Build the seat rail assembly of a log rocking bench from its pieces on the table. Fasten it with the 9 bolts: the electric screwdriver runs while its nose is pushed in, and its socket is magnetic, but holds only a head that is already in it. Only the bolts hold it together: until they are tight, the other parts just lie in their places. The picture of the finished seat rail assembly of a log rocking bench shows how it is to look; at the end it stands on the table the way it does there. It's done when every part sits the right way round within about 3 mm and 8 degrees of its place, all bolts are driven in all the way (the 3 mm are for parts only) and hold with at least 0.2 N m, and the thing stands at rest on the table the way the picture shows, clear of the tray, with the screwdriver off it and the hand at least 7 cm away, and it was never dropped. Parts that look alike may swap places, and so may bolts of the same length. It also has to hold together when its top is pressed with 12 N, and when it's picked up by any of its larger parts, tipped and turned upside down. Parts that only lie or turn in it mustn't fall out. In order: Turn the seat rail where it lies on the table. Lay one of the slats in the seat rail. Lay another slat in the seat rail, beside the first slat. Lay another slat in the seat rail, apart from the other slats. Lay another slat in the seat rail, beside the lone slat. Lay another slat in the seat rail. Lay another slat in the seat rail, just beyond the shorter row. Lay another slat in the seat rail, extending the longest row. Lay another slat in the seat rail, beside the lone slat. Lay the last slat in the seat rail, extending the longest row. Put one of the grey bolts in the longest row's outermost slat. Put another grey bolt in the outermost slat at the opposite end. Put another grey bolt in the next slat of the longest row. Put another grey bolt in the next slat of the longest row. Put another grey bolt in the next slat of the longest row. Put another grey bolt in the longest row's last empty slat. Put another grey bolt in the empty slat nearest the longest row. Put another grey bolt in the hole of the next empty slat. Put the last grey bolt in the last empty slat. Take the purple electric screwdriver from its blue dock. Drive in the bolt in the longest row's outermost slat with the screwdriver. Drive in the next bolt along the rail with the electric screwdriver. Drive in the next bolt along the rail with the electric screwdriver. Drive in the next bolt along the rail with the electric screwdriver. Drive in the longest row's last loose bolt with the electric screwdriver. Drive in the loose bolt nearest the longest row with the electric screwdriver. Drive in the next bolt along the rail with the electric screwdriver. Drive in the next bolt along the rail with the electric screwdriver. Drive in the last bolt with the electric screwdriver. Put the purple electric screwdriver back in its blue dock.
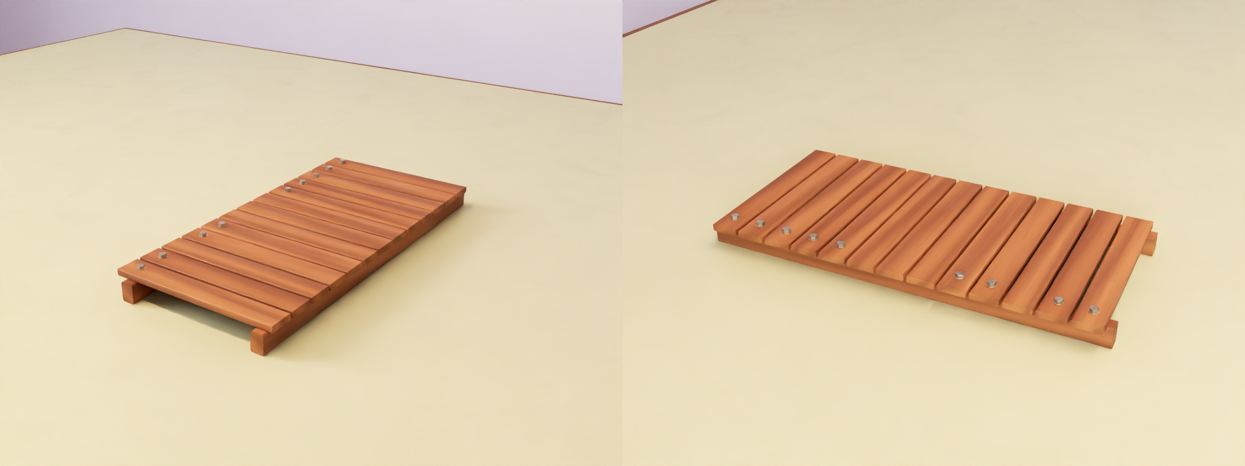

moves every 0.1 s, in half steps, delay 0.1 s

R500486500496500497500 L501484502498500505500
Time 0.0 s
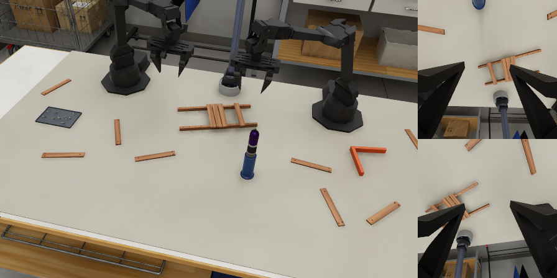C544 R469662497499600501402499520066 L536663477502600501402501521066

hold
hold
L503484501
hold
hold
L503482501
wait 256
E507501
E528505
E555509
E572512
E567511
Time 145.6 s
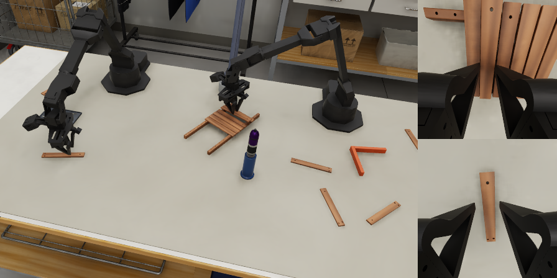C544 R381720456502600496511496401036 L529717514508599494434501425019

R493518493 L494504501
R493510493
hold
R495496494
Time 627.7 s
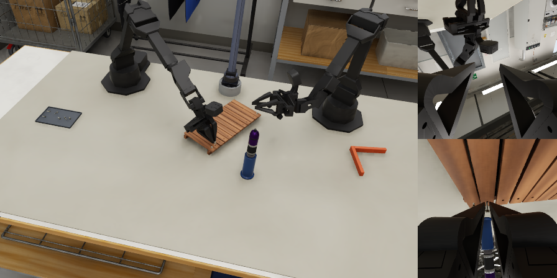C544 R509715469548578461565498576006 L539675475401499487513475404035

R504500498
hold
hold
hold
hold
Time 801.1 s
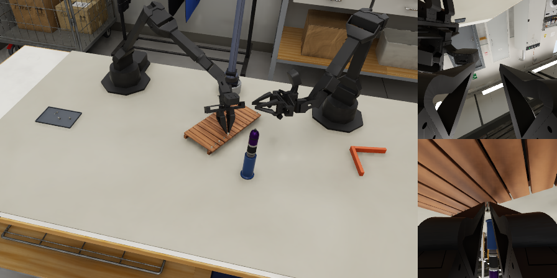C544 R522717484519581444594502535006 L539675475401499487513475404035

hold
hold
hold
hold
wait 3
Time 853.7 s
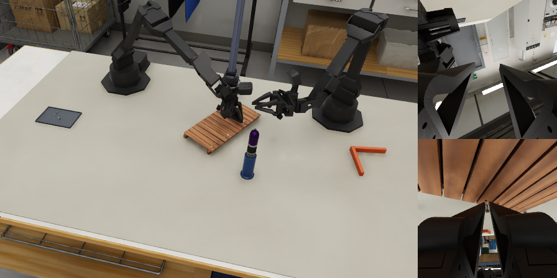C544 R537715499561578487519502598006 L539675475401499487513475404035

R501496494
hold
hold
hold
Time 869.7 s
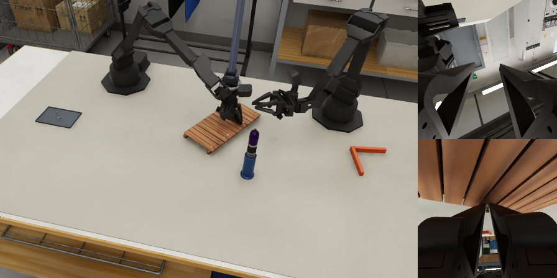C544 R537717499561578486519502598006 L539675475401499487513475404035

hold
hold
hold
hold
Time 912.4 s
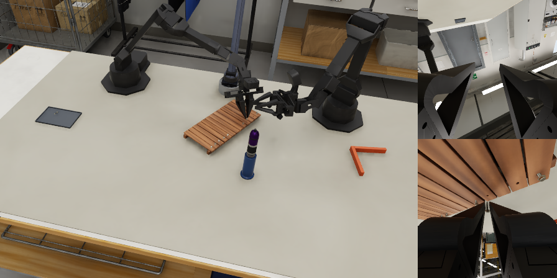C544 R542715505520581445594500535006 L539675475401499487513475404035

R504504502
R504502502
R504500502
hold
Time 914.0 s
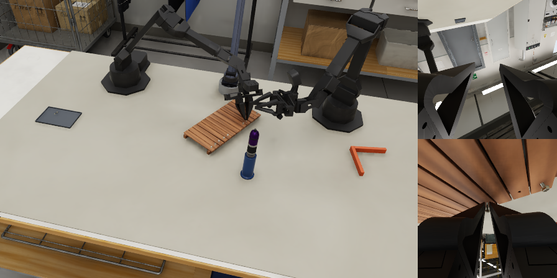C544 R542717506520581445594501535006 L539675475401499487513475404035

hold
hold
hold
hold
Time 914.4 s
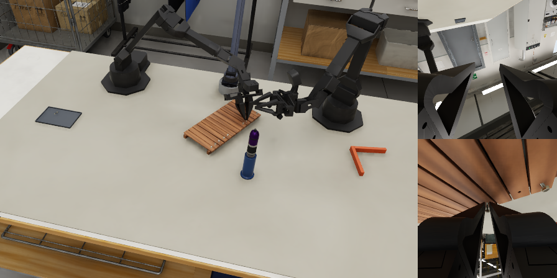C544 R542717506520581445594501535006 L539675475401499487513475404035

hold
hold
hold
hold
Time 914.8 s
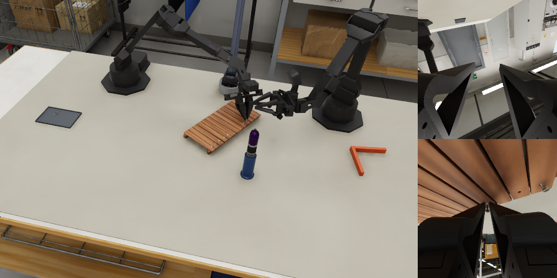C544 R542717506520581445594501535006 L539675475401499487513475404035

R506488499
hold
hold
hold
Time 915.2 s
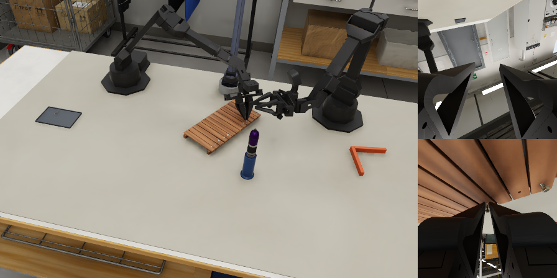C544 R542718506520581445594501535006 L539675475401499487513475404035

hold
hold
hold
hold
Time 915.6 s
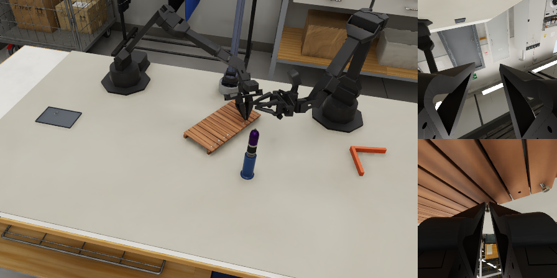C544 R542718506520581445594501535006 L539675475401499487513475404035

hold
hold
hold
hold
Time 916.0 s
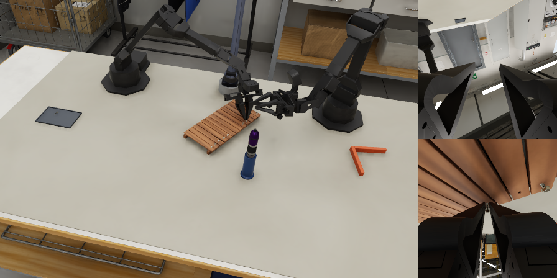C544 R542718506520581445594501535006 L539675475401499487513475404035

hold
hold
hold
hold
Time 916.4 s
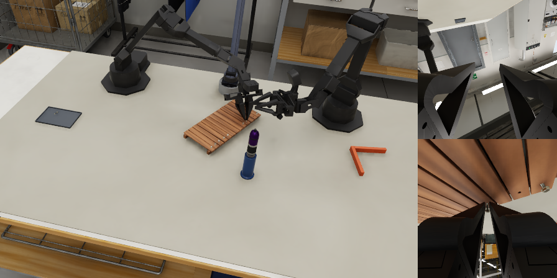C544 R542718506520581445594501535006 L539675475401499487513475404035

hold
hold
hold
hold
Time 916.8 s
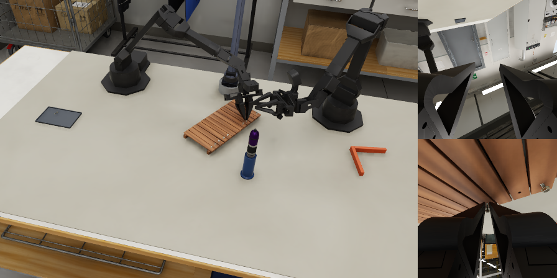C544 R542718506520581445594501535006 L539675475401499487513475404035

hold
hold
hold
hold
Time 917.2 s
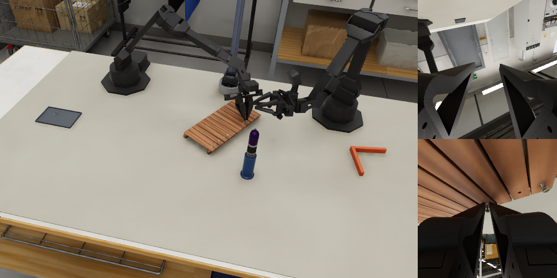C544 R542718506520581445594501535006 L539675475401499487513475404035

hold
hold
hold
hold
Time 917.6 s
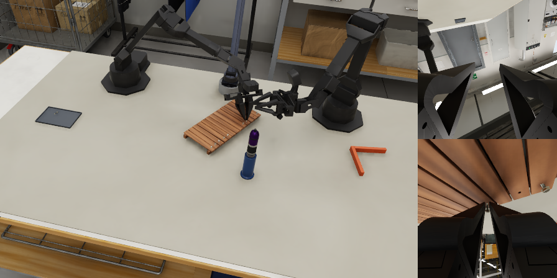C544 R542718506520581445594501535006 L539675475401499487513475404035

R506488499
R504490500
hold
R504492500
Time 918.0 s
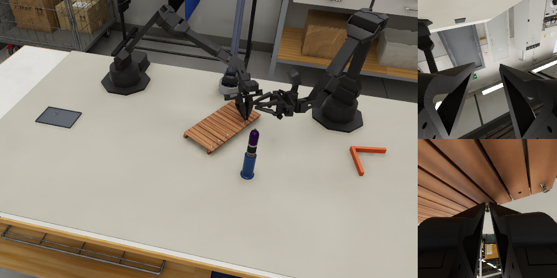C544 R542718506520581445594501535006 L539675475401499487513475404035

hold
hold
hold
hold
hold
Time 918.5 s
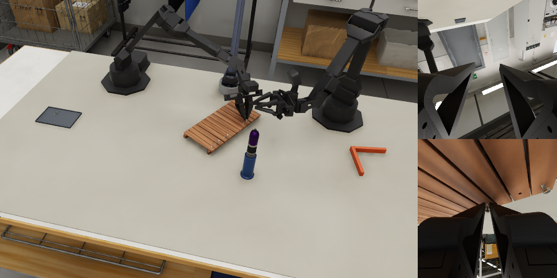C544 R542718506520581445594501535006 L539675475401499487513475404035

hold
hold
hold
hold
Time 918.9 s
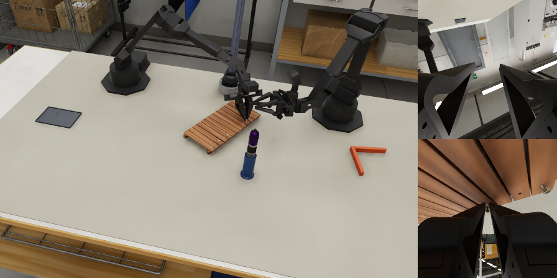C544 R542718506520581445593501535006 L539675475401499487513475404035

hold
hold
hold
hold
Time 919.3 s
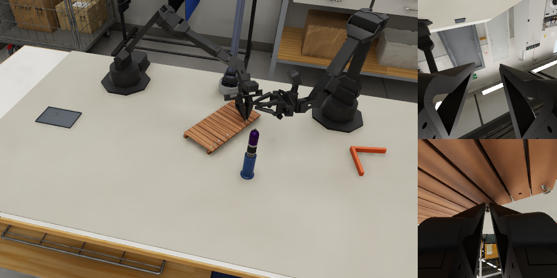C544 R542718506520581445593501535006 L539675475401499487513475404035

hold
hold
hold
hold
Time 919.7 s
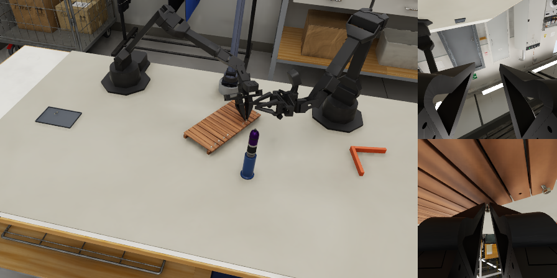C544 R542718506520581445593501535006 L539675475401499487513475404035

hold
hold
hold
hold
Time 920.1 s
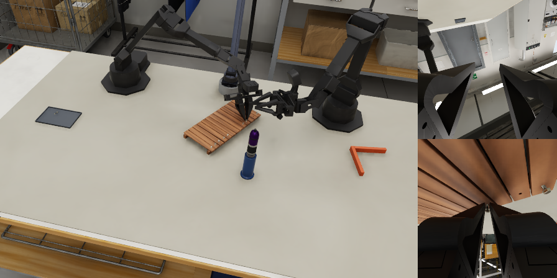C544 R542718506520581445593501535006 L539675475401499487513475404035

hold
hold
hold
hold
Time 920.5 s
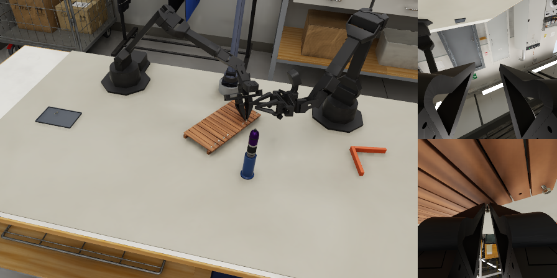C544 R542718506520581445593501536006 L539675475401499487513475404035

hold
hold
hold
hold
hold
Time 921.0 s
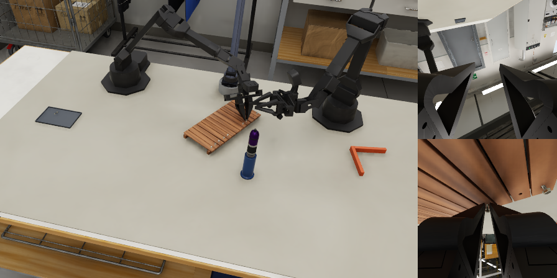C544 R542718506520581445593501536006 L539675475401499487513475404035

hold
hold
hold
hold
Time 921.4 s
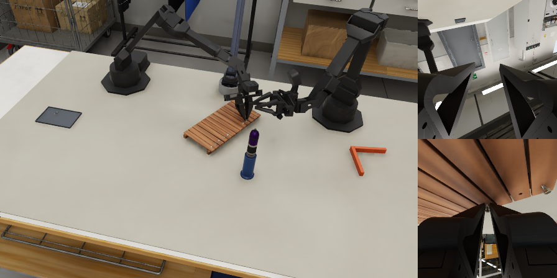C544 R542718506520581445593501536006 L539675475401499487513475404035

hold
hold
hold
hold
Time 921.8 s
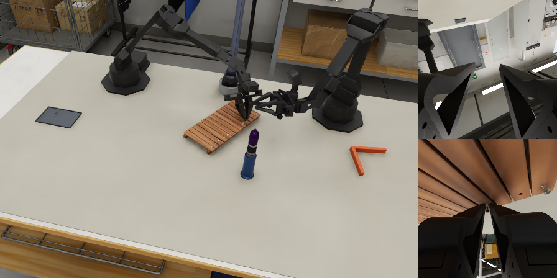C544 R542718506520581445593501536006 L539675475401499487513475404035

hold
hold
hold
hold
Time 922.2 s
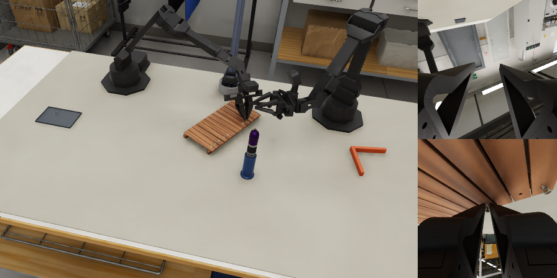C544 R542718506520581445593501536006 L539675475401499487513475404035

hold
hold
hold
hold
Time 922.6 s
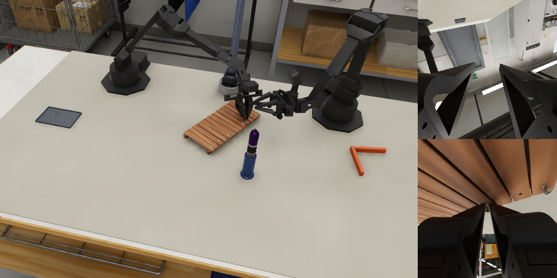C544 R542718506520581445593501536006 L539675475401499487513475404035

hold
hold
hold
hold
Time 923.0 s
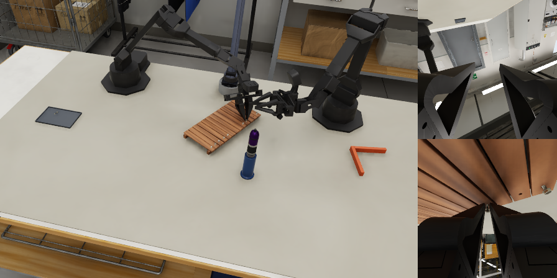C544 R542718506520581445593501536006 L539675475401499487513475404035

hold
hold
hold
hold
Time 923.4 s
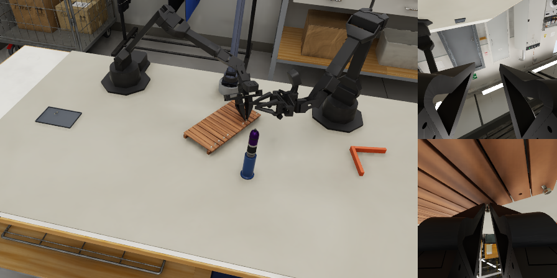C544 R542718506520581445593501536006 L539675475401499487513475404035

hold
hold
hold
hold
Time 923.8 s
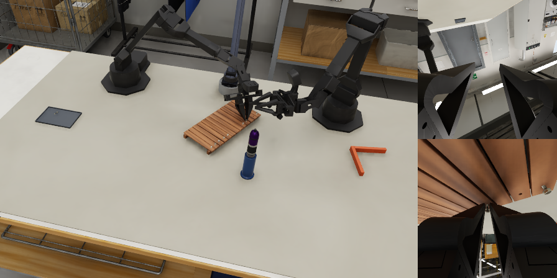C544 R542718506520581445593501536006 L539675475401499487513475404035

hold
hold
hold
hold
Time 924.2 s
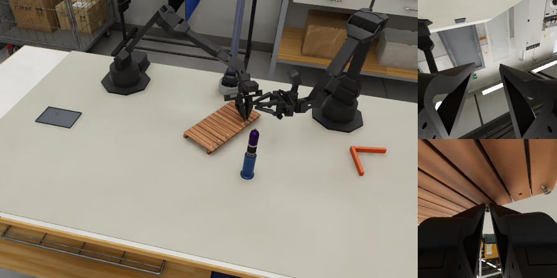C544 R542718506520581445593501536006 L539675475401499487513475404035

hold
hold
hold
hold
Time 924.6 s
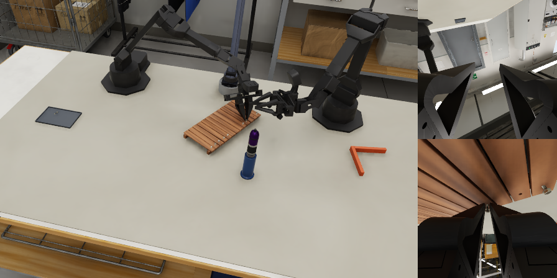C544 R542718506520581445593501536006 L539675475401499487513475404035

hold
hold
hold
hold
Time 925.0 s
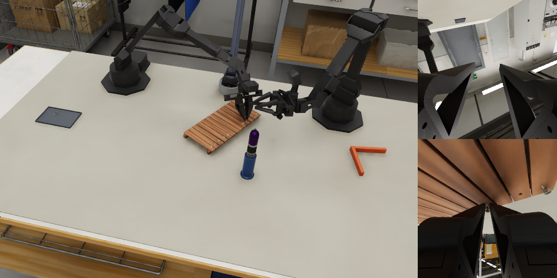C544 R542718506520581445593501536006 L539675475401499487513475404035

hold
hold
hold
hold
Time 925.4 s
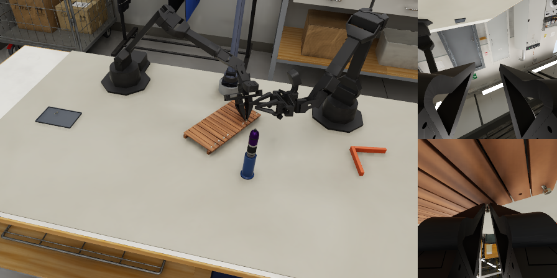C544 R542718506520581445593501536006 L539675475401499487513475404035

hold
hold
hold
hold
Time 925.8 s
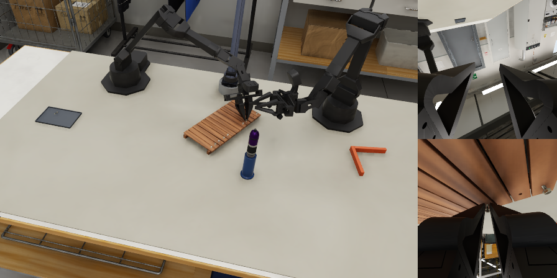C544 R542718506520581445593501536006 L539675475401499487513475404035

hold
hold
hold
hold
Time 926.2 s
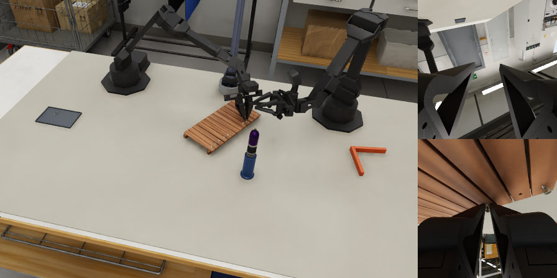C544 R542718506520581445593501536006 L539675475401499487513475404035

hold
hold
hold
hold
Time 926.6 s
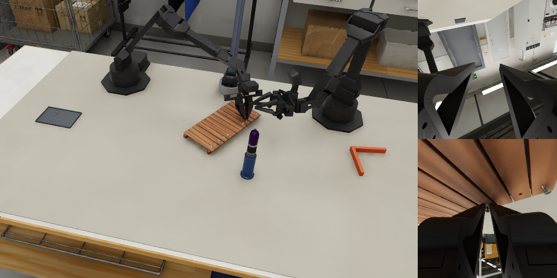C544 R542718506520581445593501536006 L539675475401499487513475404035

hold
R506486499
R506482499
R506478497500500496514
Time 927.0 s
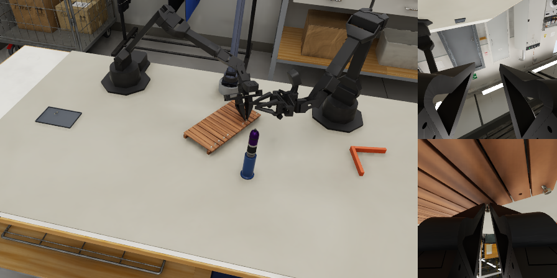C544 R542718506520581445593501536006 L539675475401499487513475404035

R508476497500500496507
hold
R508476499
R510470499497500494500
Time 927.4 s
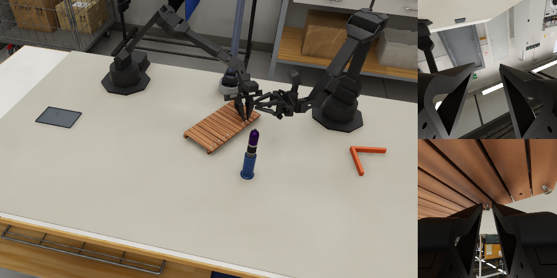C544 R541718506520581445593501536013 L539675475401499487513475404035

R512452499497500490500
R514432499497500488509
R514418497
R508406495497502488500
